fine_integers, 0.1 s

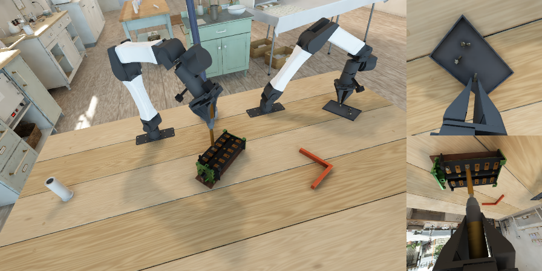R 298 -51 237, 42 44 -79, -73 68 0, 30. L 166 653 25, 10 -7 -99, -48 -88 2, 11. Camera 820 -148 682, -70 9 -70, 23 97 -11
29778,-5118,23712,-10004,23105,3394,2961,16620,65265,2478,29946,-7555,1730,1109

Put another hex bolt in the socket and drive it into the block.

29777,-5120,23709,-10018,23113,3392,2492,16581,65168,1811,30030,-7239,1771,1046
